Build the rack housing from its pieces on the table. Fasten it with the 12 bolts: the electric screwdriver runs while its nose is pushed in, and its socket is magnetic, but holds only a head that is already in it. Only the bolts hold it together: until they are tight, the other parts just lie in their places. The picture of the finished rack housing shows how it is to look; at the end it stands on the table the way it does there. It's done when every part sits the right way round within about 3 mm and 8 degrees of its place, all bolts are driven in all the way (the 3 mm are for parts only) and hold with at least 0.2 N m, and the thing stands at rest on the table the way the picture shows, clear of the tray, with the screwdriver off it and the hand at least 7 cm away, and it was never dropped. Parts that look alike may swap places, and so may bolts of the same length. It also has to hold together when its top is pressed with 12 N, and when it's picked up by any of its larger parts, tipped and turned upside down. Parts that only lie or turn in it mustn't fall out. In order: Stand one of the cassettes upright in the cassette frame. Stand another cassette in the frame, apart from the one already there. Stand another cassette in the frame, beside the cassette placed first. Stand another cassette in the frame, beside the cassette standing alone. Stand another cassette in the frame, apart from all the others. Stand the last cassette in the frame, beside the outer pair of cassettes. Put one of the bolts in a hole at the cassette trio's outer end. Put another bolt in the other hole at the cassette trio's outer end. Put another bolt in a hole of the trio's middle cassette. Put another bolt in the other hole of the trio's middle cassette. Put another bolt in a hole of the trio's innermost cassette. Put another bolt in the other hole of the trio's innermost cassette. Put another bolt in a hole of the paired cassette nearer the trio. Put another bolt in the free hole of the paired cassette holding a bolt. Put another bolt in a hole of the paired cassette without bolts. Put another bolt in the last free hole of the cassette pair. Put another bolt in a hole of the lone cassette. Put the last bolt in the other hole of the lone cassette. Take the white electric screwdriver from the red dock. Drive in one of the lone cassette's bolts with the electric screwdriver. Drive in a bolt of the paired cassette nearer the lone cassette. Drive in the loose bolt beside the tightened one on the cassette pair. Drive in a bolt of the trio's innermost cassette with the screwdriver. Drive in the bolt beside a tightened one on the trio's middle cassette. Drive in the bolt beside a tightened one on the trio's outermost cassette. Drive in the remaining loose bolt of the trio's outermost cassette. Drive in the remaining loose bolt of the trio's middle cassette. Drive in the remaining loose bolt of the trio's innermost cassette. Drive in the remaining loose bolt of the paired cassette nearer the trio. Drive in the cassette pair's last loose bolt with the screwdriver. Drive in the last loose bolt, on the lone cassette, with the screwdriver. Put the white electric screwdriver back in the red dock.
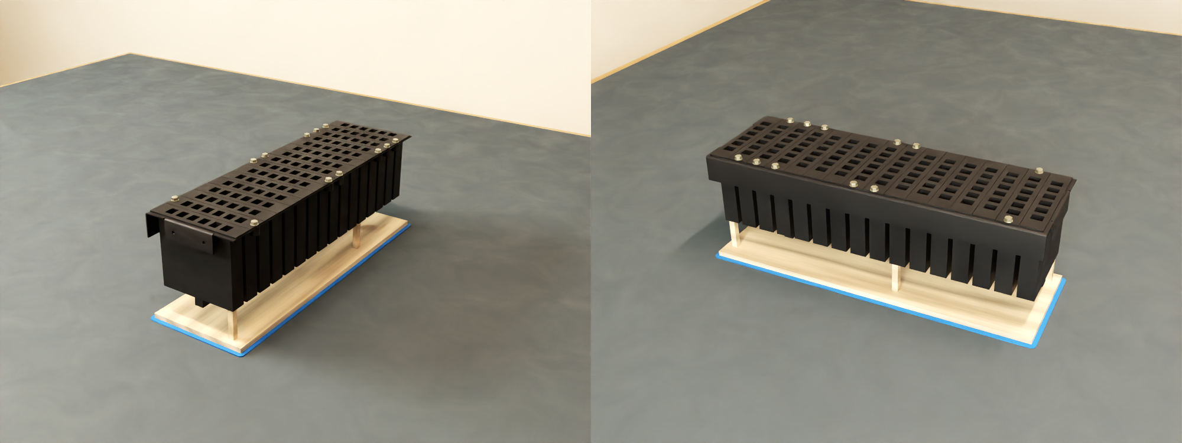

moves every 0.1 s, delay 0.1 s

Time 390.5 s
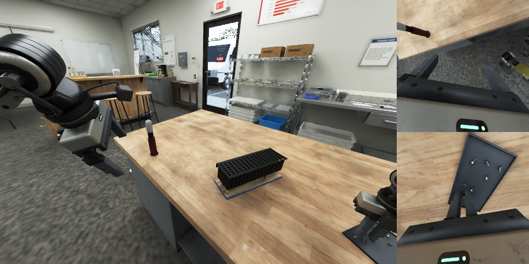C527 R627616305497600498575501434011e626541237 L451550321510591540530536412108e383532281

R500506499
R499506499
R500505500
R500504500
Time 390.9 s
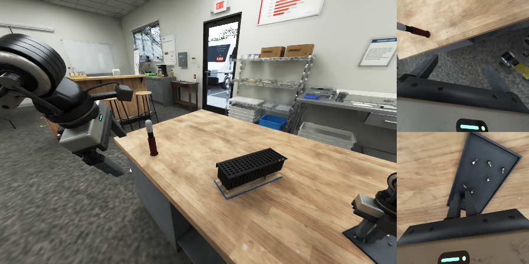C527 R627619305497600498576501435011e626542237 L451550321510591540530536412108e383532281

hold
R500501500500500500488
hold
hold
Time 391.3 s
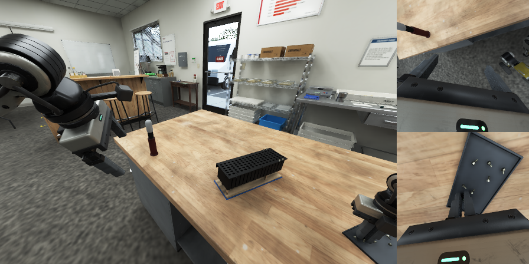C527 R628619305497600498576501435006e626542237 L451550321510591540530536412108e383532282

hold
hold
hold
hold
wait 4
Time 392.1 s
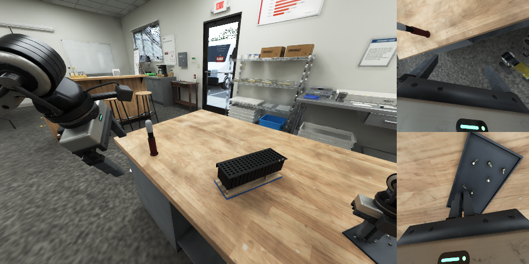C527 R628619305497600498576501435006e626542237 L451550321510591540530536412108e383532282

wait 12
R499500500
R499497500
R499491502501500499500
R499483506503500498500
R496475511505500496500
R492468516506500493500
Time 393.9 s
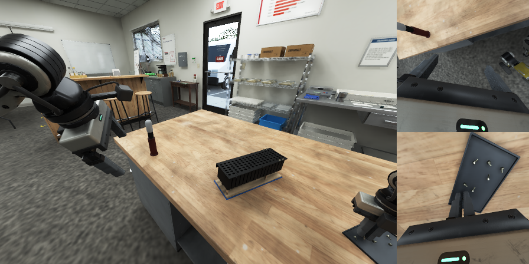C527 R627616306498600500576501435006e626541236 L451550321510591540530536412108e383532281

R486464523508500491500e499486505
R481462529510500490500
R478465535511500489500
R475469539511500489500
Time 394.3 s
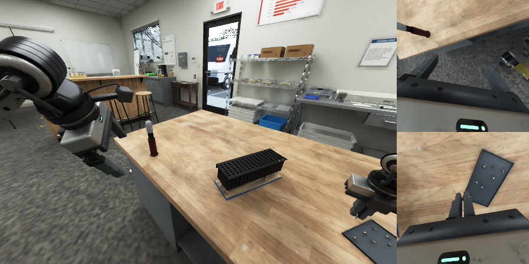C527 R622602315511599511576499435006e626537238 L451551321510591541530536412108e382533281

R473474543511500489500
R472478545511500490500
R471482546511500490500
R471485546511500490500e476492538
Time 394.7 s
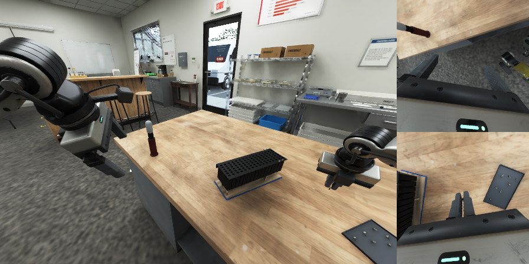C527 R611590332526593526575498434006e621534251 L451551321510591540530536412108e382533281

R471488546511500489500
R470489547511500489500
R469493546511500489500
R468497546512500489500
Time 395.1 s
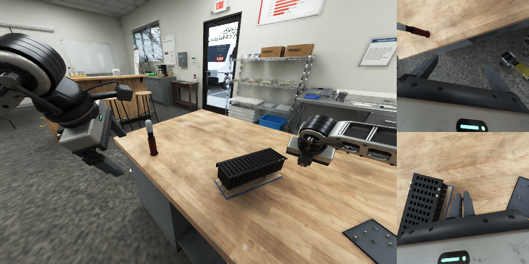C527 R598583352540583540575496434006e609530267 L451550321510591540530536412108e383532282

R469500546513500488500
R470503545513500486500
R474507540513500487500
R478509534512500488500
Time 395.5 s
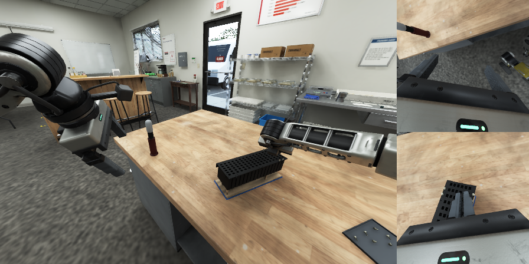C527 R585583372553566553573495432006e591534282 L451550321510591540530536412108e383532282

R484509526510500490500
R489508518508499492500
R495506510505499495500
R499505504
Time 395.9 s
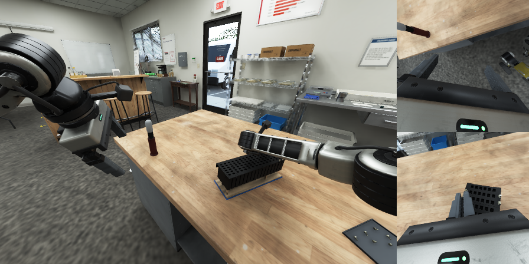C527 R577586383562549562573494432006e576541288 L451550321510591540530536412108e383532281

R500504501501500499500
hold
hold
hold
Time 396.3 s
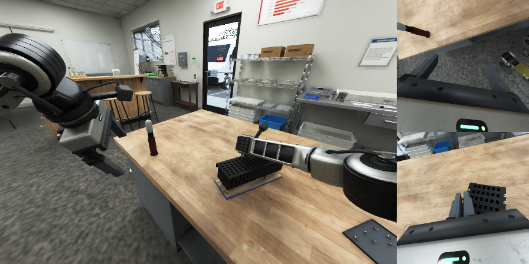C527 R577587384563546563573494432006e574542289 L451550321510591540530536412108e383532281

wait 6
R500502500
R500503500
R500504500
R500503500
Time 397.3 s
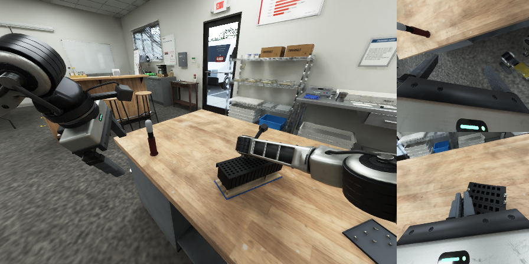C527 R577588384563546563573494432006e574543289 L451550321510591540530536412108e383532281

R500503500
R499502499
hold
hold
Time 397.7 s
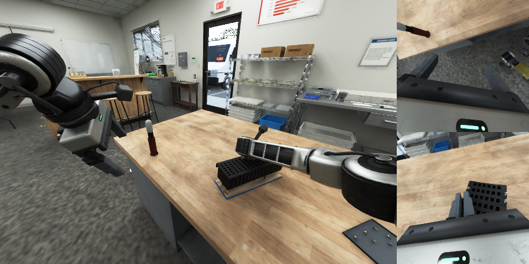C527 R577589384563546563573494432006e573543289 L451550321510591540530536412108e383532281

R501500500
hold
R501500500
R501500501
hold
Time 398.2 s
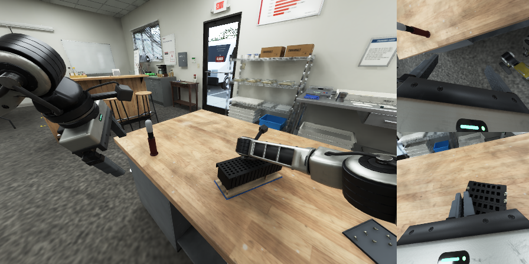C527 R577589384563546563573494432006e574543289 L451550321510591540530536412108e383532281

R499501501
hold
R498502500
R498502499
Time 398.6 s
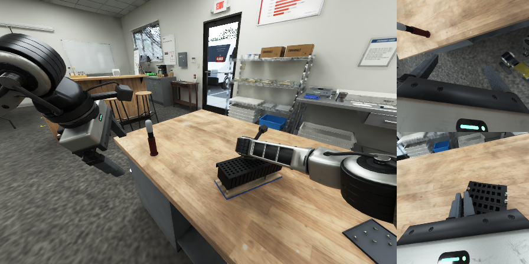C527 R577589384563546563573494431006e573543289 L451550321510591540530536412108e383532282

hold
R499500499
R500500499
R501500499
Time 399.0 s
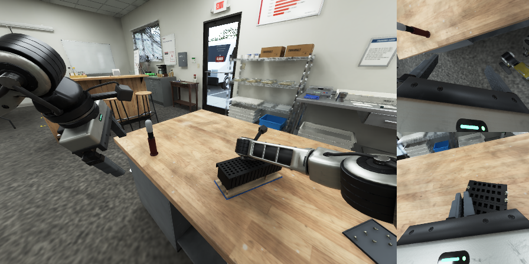C527 R577590384563546563573494432006e573544289 L451550321510591540530536412108e383532281

hold
R502499500
R501500500
R500501500
hold
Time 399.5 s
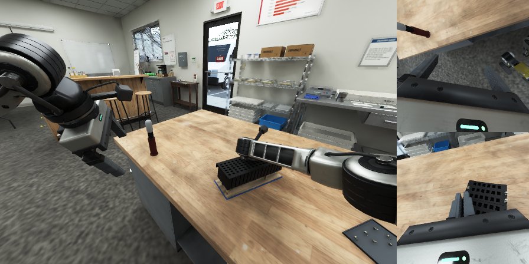C527 R577590384563546563573495432006e574543289 L451550321510591540530536412108e383532281

hold
hold
hold
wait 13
R500500500500500500514
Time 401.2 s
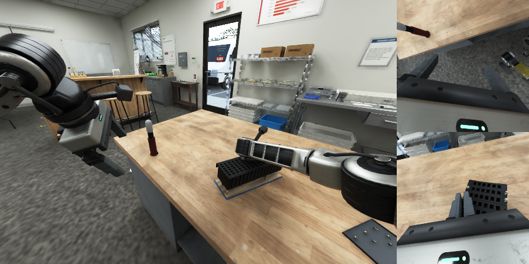C527 R577590384563546563573494432006e573544289 L451550321510591540530536412108e383532281

R500500500500500500508
hold
hold
hold
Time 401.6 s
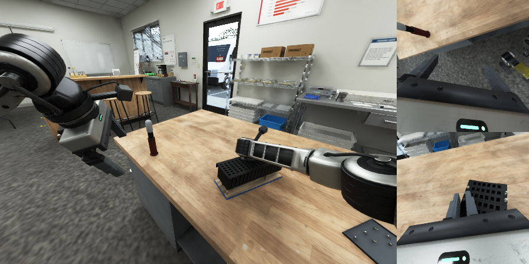C527 R577590384563546563573494432014e573544289 L451550321510591540530536412108e383532281

R499499500
R499497499
R498494497498500500505
R499491494495499498504
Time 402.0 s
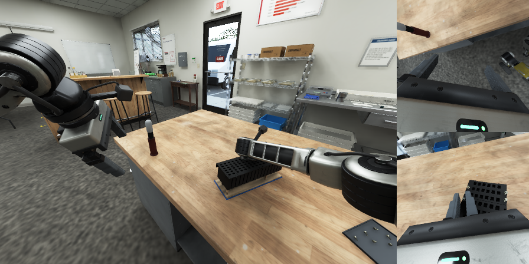C527 R576589384563546563573494432014e573543289 L451550321510591540530536412108e383532281

R501489491490497496500
R504489488485495494500
R508491484478493492500
R514493479473490491503
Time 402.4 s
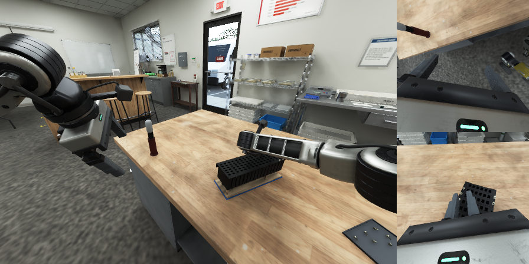C527 R577585380563552558575478438018e577539288 L451550321510591540530536412108e383532281

R519495474469488491500
R524497470467486491500e523479489
R527498467467483492500
R529498465468482494500
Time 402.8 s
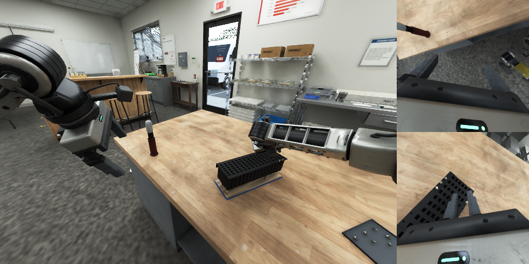C527 R586584368561567543579446471021e585532285 L451551321510591540530536412108e383533281

R531500462468480496500
R533501460469478497505
R534503457471477499500
R534505456472476501500
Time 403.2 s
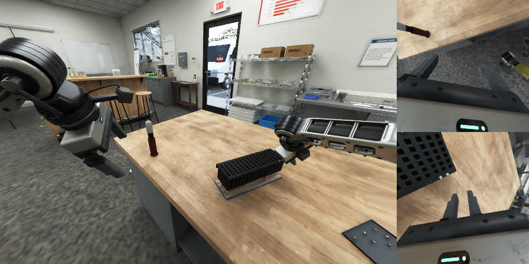C527 R599584352554579527577440523026e599525275 L451551321510591540530536412108e382533281

R534506456474475502500
R534507456475474503500
R534510456477473505500
R533512457479471506500
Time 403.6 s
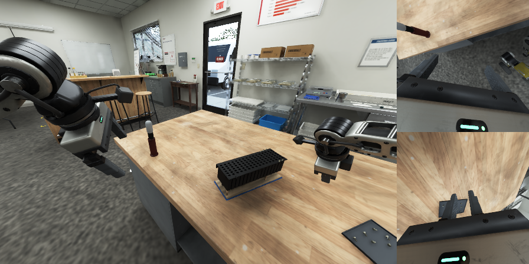C527 R613587333543589514561460568026e613524261 L451551321510591540530536412108e382533281

R532515458481470508503
R532518460483468508500
R531521463485467509497
R528524466487466510500
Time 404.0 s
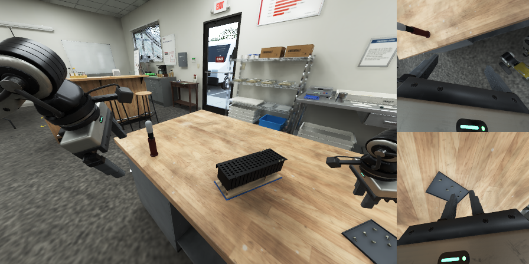C527 R626594316528596506525486596029e623527244 L451551321510591540530536412108e382533281

R525528470489466510500
R522530474492466510500
R517530479494470509500
R512527484496475507500
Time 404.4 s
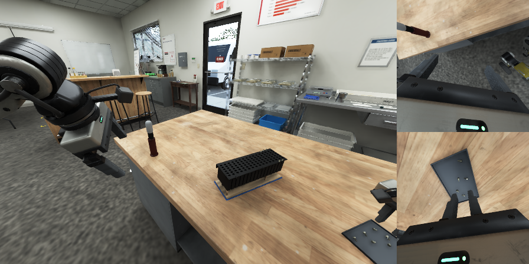C527 R636605304511599502478500598024e627533232 L451551321510591540530536412108e382533281

R507522489498481505500
R504517493499487504500
R502511497500493502500
R501506499
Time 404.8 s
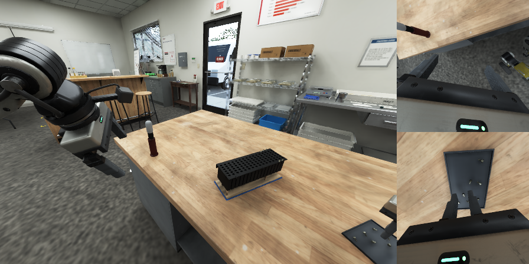C527 R639614299503600501455500589024e628536230 L451551321510591540530536412108e382533281

hold
hold
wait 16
R500501500499500500503
R500502500
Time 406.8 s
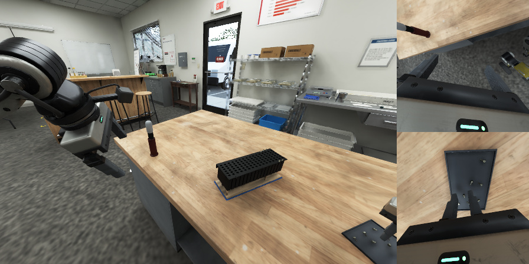C527 R639615299503600502454500589024e628537230 L451551321510591540530536412108e382533281

R500503500500500500490
R500503500
R500504501500500500496
R500506501e499498504
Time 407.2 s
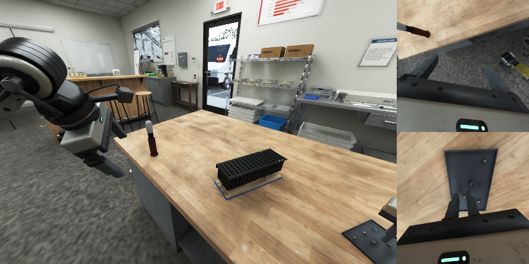C527 R639616299503600501454500589017e628537231 L451551321510591540530536412108e382533281

R500507501 Le501503502
R500506501e499500503
R500506501
R501503501
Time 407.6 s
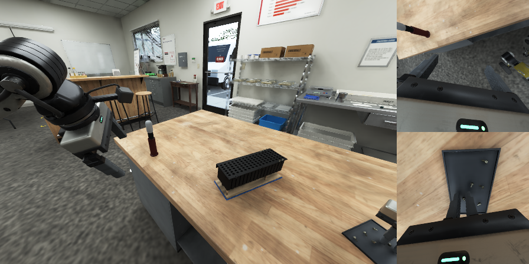C527 R639619299503600501454501589013e628537232 L451551321510591540530536412108e382533281

R501504499
R500502500
R500502500
hold
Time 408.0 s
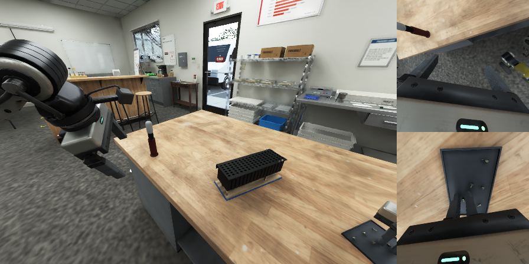C527 R640621300503600501454500589013e627538233 L451552321510591540530536412108e382533281

R500501500500500500487
hold
hold
hold
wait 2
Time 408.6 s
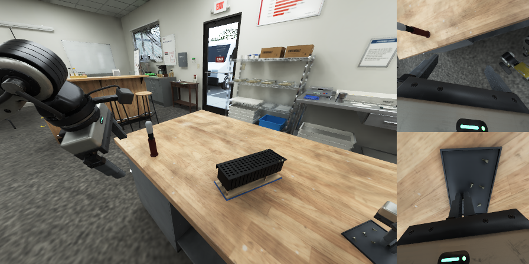C527 R640621300503600501454500589006e627538233 L451552321510591540530536412108e382533281

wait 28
R500499500
R499496502501502500500
R496492505502506499500
R493490508502512497500
R490489512504518495500
R486489518506523494500
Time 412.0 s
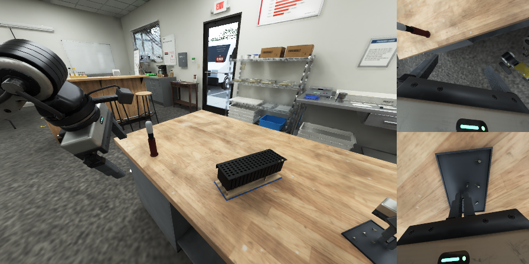C527 R638618302505600503462499593006e627537233 L451552321510591540530536412108e382533281

R484489522507528493500
R482489524509532493500e495492517
R481489524511533493500
R481489523512533494500
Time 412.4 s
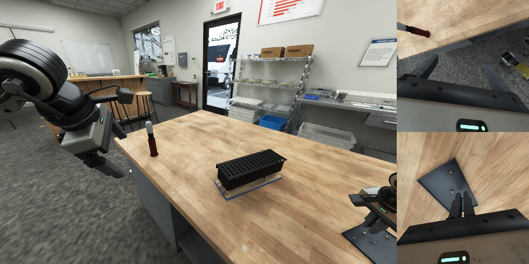C527 R632613310517598508501492600006e626534237 L451552321510591540530536412108e382533281

R480490523513533494500
R479490523515533494500
R478490522516533495500
R479489522517532496500
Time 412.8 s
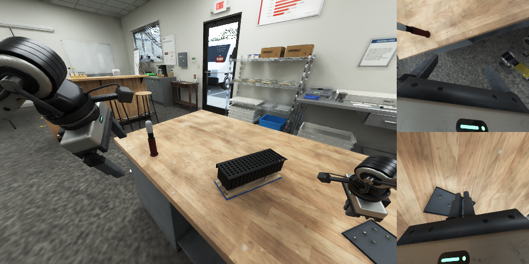C527 R623608320532594514544472585006e623532246 L451551321510591540530536412108e382533281

R480489523518531496500e486497525
R481489523520530496500
R481488523521530497500
R481488524522529498500
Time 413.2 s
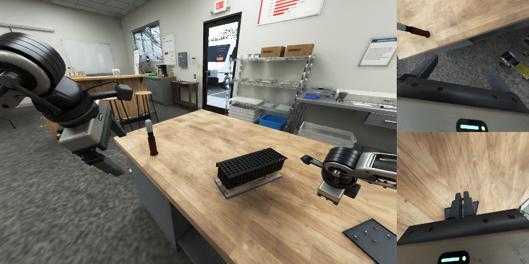C527 R615602330546586520573450547006e618530256 L451550321510591540530536412108e383533282

R481489524523528498500
R479488524524527498500
R479488523525526499500
R479488524526525500500
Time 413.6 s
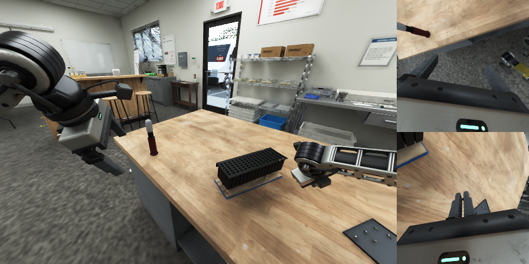C527 R607597340558577526580441496006e610532267 L451550321510591540530536412108e383533282

R479488524526525500500
R478488524527524500500
R478488524529522500500
R479488523529520500500
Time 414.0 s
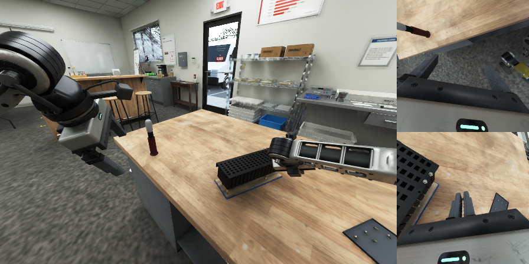C527 R598592350569566530569452447006e599535277 L451550321510591540530536412108e383533282

R480488523529519500500
R482491521527517501500e469507516
R485493518524514501500 Le499497498
R488496513519510500500
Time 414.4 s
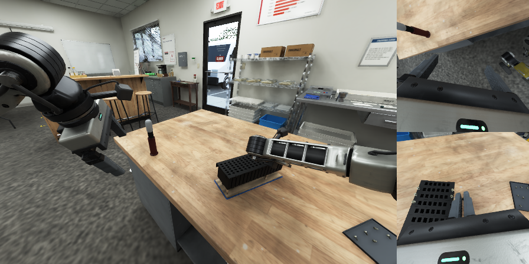C527 R589588359578553533549481415006e586540284 L451551321510591540530536412108e383533281

R492500509513507500500e483504507
R495499506508504500500
R498501502e493496503
hold
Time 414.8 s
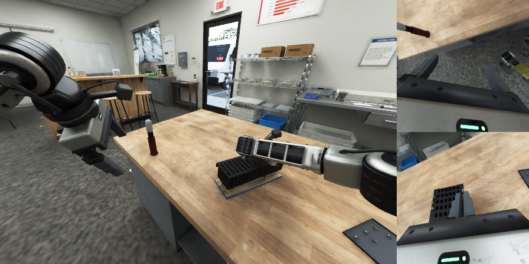C527 R586586363582546535539500408006e579541287 L451550321510591540530536412108e383532282

R501501500500500501500
R500502500
hold
hold
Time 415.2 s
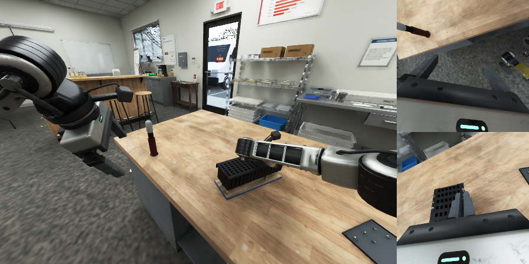C527 R585588363582546535539501408006e578541287 L451551321510591540530536412108e382533281

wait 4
R500501500
R500502500
R500503500
R501504500
R501504500
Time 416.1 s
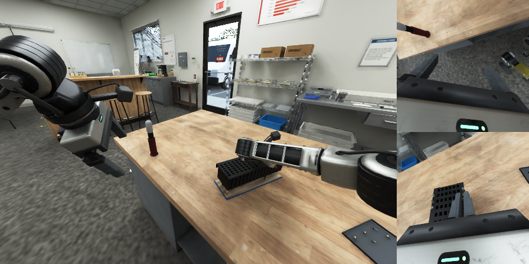C527 R585588363582546535539501408006e578541287 L451551321510591540530536412108e382533281

R500503500
R499502500
hold
hold
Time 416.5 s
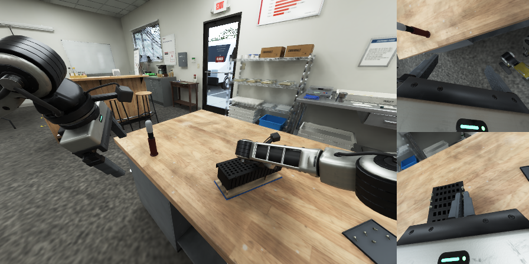C527 R585590363582546535539501408006e578542288 L451551321510591540530536412108e383533281

hold
R501500499
hold
R501500500
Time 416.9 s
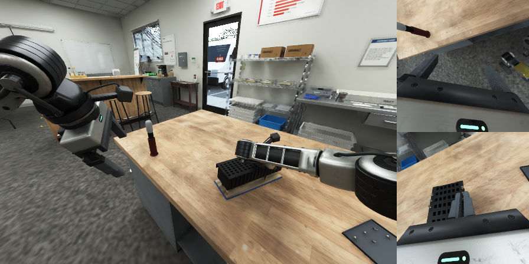C527 R585590363581546535539501408006e578542287 L451551321510591540530536412108e383533281

R501500501
R501500502
R500501502
R499501501
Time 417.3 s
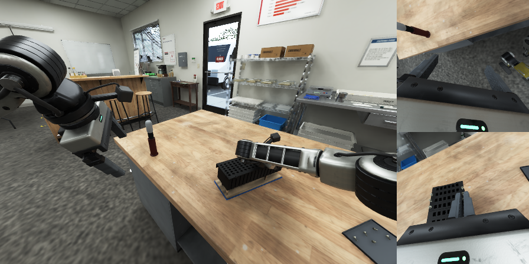C527 R586590363582547534539501408006e578542288 L451551321510591540530536412108e383533281

hold
R499501500
R499501499
hold
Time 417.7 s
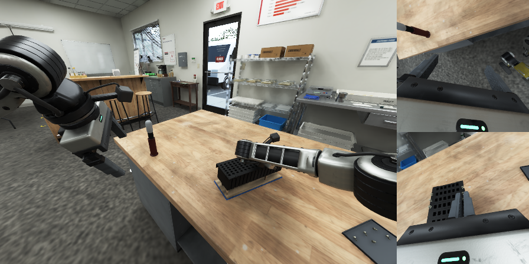C527 R585590363582546534539501408006e577542288 L451551321510591540530536412108e382533281

R501500498
R502500499500501500500
hold
R501500500
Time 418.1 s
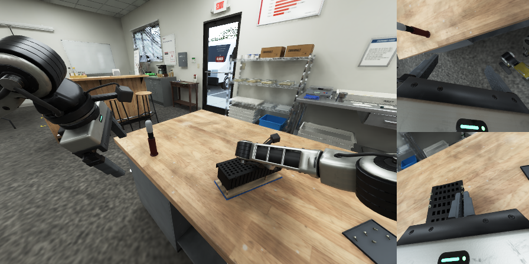C527 R585590363582546535539501408006e578542287 L451551321510591540530536412108e382533281

hold
R500501500
hold
hold
